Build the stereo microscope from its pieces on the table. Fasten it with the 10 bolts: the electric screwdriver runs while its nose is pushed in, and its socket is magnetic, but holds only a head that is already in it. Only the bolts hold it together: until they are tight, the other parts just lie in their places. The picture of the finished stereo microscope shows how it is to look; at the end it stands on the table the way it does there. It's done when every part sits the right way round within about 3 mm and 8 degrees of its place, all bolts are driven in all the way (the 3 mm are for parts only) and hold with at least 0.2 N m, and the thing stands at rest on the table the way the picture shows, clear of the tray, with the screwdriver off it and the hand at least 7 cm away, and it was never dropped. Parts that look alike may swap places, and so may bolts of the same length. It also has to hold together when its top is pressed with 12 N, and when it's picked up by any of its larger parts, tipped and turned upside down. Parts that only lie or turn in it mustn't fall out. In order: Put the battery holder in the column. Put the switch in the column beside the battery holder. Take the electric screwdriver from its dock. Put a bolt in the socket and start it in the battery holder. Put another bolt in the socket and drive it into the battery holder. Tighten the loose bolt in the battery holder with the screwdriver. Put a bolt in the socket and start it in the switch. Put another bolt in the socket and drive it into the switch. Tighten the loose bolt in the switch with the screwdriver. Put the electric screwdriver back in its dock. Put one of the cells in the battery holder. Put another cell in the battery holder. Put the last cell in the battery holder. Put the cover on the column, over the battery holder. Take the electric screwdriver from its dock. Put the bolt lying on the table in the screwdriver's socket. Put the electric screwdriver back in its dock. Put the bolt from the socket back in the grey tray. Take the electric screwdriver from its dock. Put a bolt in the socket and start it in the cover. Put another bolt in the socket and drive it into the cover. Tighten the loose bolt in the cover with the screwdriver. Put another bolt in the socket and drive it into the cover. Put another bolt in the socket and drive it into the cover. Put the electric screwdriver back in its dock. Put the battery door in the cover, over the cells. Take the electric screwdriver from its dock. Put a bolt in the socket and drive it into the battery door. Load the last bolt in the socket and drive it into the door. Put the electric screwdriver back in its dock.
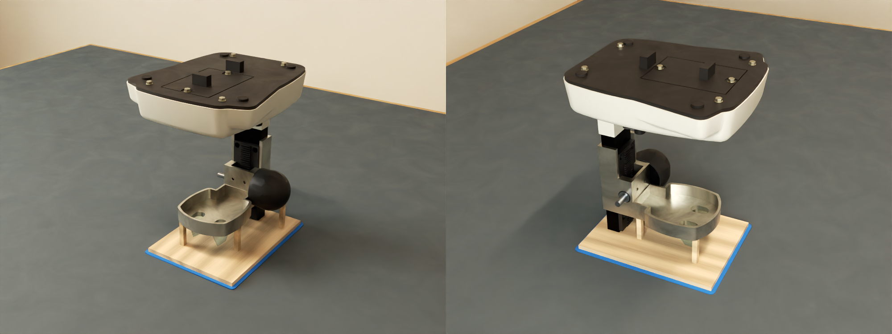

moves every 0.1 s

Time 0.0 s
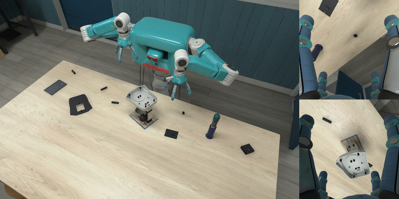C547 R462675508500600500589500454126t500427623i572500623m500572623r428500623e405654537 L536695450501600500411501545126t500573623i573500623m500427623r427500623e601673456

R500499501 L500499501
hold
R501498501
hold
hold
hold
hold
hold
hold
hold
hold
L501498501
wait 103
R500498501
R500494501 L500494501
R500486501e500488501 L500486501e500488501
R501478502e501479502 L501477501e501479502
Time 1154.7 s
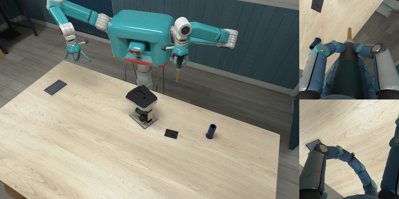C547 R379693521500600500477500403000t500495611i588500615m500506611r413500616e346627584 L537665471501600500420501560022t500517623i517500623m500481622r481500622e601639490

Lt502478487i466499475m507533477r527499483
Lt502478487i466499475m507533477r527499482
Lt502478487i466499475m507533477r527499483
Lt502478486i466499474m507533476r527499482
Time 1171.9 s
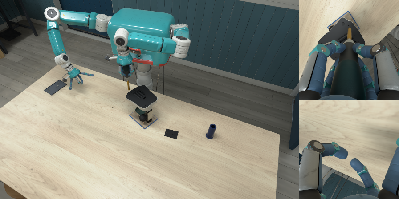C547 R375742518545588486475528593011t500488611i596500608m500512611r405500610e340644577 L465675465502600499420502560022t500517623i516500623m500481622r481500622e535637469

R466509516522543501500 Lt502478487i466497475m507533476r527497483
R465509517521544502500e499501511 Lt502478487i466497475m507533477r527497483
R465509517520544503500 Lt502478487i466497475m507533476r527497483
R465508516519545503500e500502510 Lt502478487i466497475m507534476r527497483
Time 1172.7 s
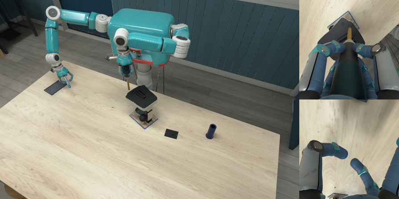C547 R343751532523597493588483545011t500488611i596500608m500512611r405500610e339646585 L465675465501600499420502560022t500517623i516500623m500481622r481500622e535637469

R464509516512546505500 Lt502478487i466497475m507534476r527497483
R465509515510547506500e499506502 Lt502478487i466497475m507534476r527497483
R466509516509547506500 Lt502478487i466497475m507533476r527497483
R464509518507548506500 Lt502478487i466497475m507533477r527497483
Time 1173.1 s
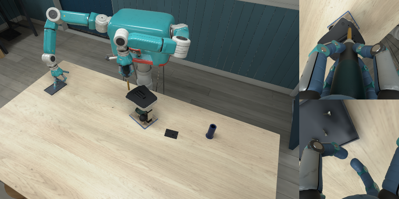C547 R325756540510600497594490466011t500488611i596500608m500512611r405500610e339648586 L465675465502600499420502560022t500517623i516500623m500481622r481500622e535637469

R464508517505546507500 Lt502478487i466497475m507533476r527497483
R469506515504539506500 Lt502478487i466497475m507534476r527497483
R477504511503530505500 Lt502478487i466497475m507534476r527497483
R487502507502517503500 Lt502478487i466497475m507533476r527497483
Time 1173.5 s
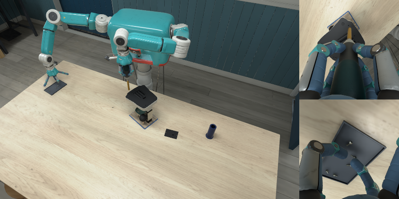C547 R313759545500600500564500423011t500488611i596500608m500512611r405500610e338650585 L465675465502600499420502560022t500517623i516500623m500481622r481500622e535637469

R496500503500506501500 Lt502478487i466497475m507533477r527497483
R500498501 Lt502478487i466497475m507533476r527497483
Lt502478487i466497475m507534476r527497483
Lt502478487i466497475m507534476r527497483
Lt502478487i466497475m507533476r527497483
Lt502478487i466497475m507533477r527497483
Lt502478487i466497475m507533476r527497483
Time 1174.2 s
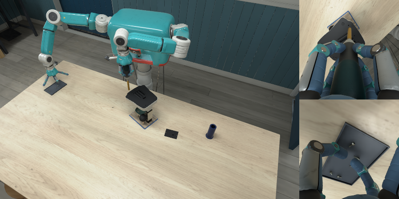C547 R313760545500600500563500422011t500488611i596500608m500512611r405500610e338651585 L465675465502600499420502560022t500517623i516500623m500481622r481500622e535637469

Lt502478487i466497475m507534476r527497483
Lt502478487i466497475m507534476r527497483
Lt502478487i466497475m507533476r527497483
Lt502478487i466497475m507533477r527497483
Lt502478487i466497475m507533476r527497483
Lt502478487i466497475m507534476r527497483
Lt502478487i466497475m507534476r527497483
Lt502478487i466497475m507533476r527497483
Lt502478487i466497475m507533477r527497483
Lt502478487i466497475m507533477r527497483
Lt502478487i466497475m507534476r527497483
Lt502478487i466497475m507534476r527497483
Lt502478487i466497475m507533476r527497483
Lt502478487i466497475m507533477r527497483
Lt502478487i466497475m507533477r527497483
Lt502478487i466497475m507534476r527497483
Lt502478487i466497475m507534476r527497483
Lt502478487i466497475m507533476r527497483
Lt502478487i466497475m507533477r527497483
Lt502478487i466497475m507533477r527497483
Lt502478487i466497475m507534476r527497483
Lt502478487i466497475m507534476r527497483
Lt502478487i466497475m507533476r527497483
Lt502478487i466497475m507533477r527497483
Lt502478487i466497475m507533477r527497483
Lt502478487i466497475m507534476r527497483
Lt502478487i466497475m507534476r527497483
Lt502478487i466497475m507533476r527497483
Lt502478487i466497475m507533477r527497483
Lt502478487i466497475m507533477r527497483
Lt502478487i466497475m507534476r527497483
Lt502478487i466497475m507534476r527497483
Lt502478487i466497475m507533476r527497483
Lt502478487i466497475m507533477r527497483
Lt502478487i466497475m507533477r527497483
Lt502478487i466497475m507534476r527497483
Lt502479487i466497475m507534476r527497483
Lt502478487i466497474m507533476r527497483
Lt502478487i466497475m507533477r527497483
Lt502478487i466497475m507533477r527497483
Lt502478487i466497475m507533476r527497483
Lt502478487i466497475m507534476r527497483
Lt502478487i466497474m507533476r527497483
Lt502478487i466497475m507533477r527497483
Lt502478487i466497475m507533477r527497483
Lt502478487i466497475m507533476r527497483
Lt502479487i466497475m507534476r527497483
Lt502479487i466497474m507533476r527497483
Lt502478487i466497475m507533477r527497483
Lt502478487i466497475m507533476r527497483
Lt502478487i466497475m507533476r527497483
Lt502479487i466497474m507533476r527497483
Lt502479487i466497475m507533477r527497483
Lt502478487i466497475m507533476r527497483
Lt502478487i466497475m507534476r527497483
Lt502478487i466497475m507533476r527497483
Lt502479487i466497475m507533477r527497483
Lt502478487i466497475m507533477r527497483
Lt502478487i466497475m507533476r527497483
Lt502478487i466497475m507534476r527497483
Lt502479487i466497474m507533476r527497483
Lt502479487i466497475m507533477r527497483
Lt502478487i466497475m507533477r527497483
Lt502478487i466497475m507534476r527497483
Lt502478487i466497475m507534476r527497483
Lt502479487i466497475m507533477r527497483
Lt502479487i466497475m507533477r527497483
Lt502478487i466497474m507533476r527497483
Lt502478487i466497475m507534476r527497483
Lt502478487i466497475m507533476r527497483
Lt502479487i466497475m507533477r527497483
Lt502479487i466497475m507533477r527497483
Lt502478487i466497475m507533476r527497483
Lt502478487i466497475m507534476r527497483
Lt502479487i466497475m507533476r527497483
Lt502479487i466497475m507533477r527497483
Lt502478487i466497475m507533477r527497483
Lt502478487i466497475m507534476r527497483
Lt502479487i466497475m507534476r527497483
Lt502479487i466497475m507533477r527497483
Lt502478487i466497475m507533477r527497483
R501496500 L505496502t502478487i466497474m507533476r527497483
R503493500500499500500 L512494503t502479487i466497475m507534476r527497483e513494500
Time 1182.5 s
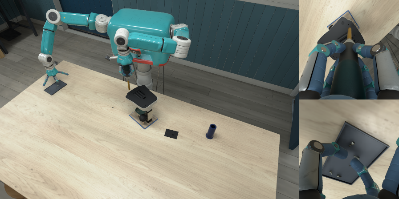C547 R313759545500600500563500422011t500488611i596500608m500512611r405500610e338650585 L466675465502600499420502560022t500517623i516500623m500481622r481500622e536637469

R511490496500493500500 L525491502t502479487i466497475m507533477r527497483e527486501
R521488491500486500500e501495506 L540488501t502478487i466497475m507533477r527497483
R531491485500480500500 L549488502t502478487i466497474m507533476r527497483
R541497479500474500500 L552490504t502479487i466497474m507533476r527496483e550496504
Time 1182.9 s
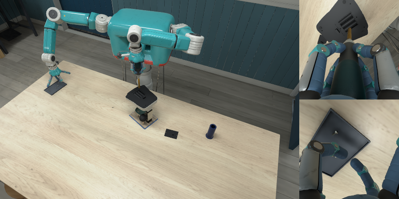C547 R323756540500600500579500439011t500488611i596500608m500512611r405500610e339648586 L483671466501600499420502560022t500517623i516500623m500481622r481500622e551633469

R545499475500471500500 L551490505t502479487i466497474m507533476r527496483
R546499476500470500500 L551491505t502479487i466497474m507533476r527496483
R546498477500470500500 L552492505501500500500t502478487i466497474m507533476r527496483
R545498477500470500500 L552492505t502478487i466497474m507533476r527496483
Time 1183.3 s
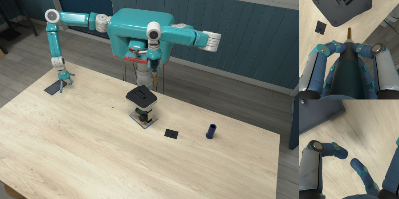C547 R343756530500600501598500480011t500488611i596500608m500512611r405500610e339648579 L506668468501600499420501560022t500517623i516500623m500481622r481500622e573633473

R545498476499470500500 L552493505t502478487i466497474m507533476r527496483
R545498476500471500500e504501468 L552493505t502479487i466497475m507533477r527496483
R545497476500471500500 L552493505t502479487i466497474m507533476r527496483
R546497475500471500500 L551493505t502479487i466497474m507533476r527496483
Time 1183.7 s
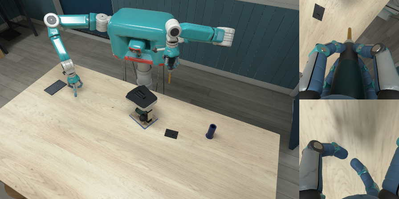C547 R363756519500600500597500524011t500488611i596500608m500512611r405500610e340649566 L528667470501600499420501560022t500517623i516500623m500481622r481500622e594633484

R548498476500470499500e512504461 L542494504500500500500t502479487i466497475m506534476r527496483
R548498475500470499500 L529495503t502479487i466497475m506534476r527496483e521500523
R547499475500470500500 L516496501t502479487i466497474m506533476r527496483
R545498474499471500500 Lt502478487i466497475m507533477r527496483
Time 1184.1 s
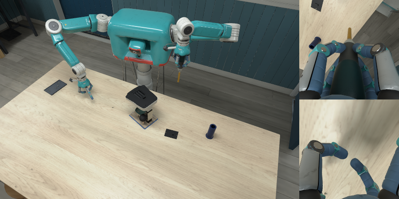C547 R383756508500600500576500565011t500488611i596500608m500512611r405500610e347651548 L539666471500600499420501560022t500517623i516500623m500481622r481500622e604634495

R545499476499471500500 Lt502479487i466497475m507533476r527496483
R546498478500471500500 Lt502479487i466497475m506533476r527496483
R547498478500471500500e530504462 Lt502479487i466497475m506533476r527496483
R548498476500470500500 Lt502479487i466497475m506533476r527496483
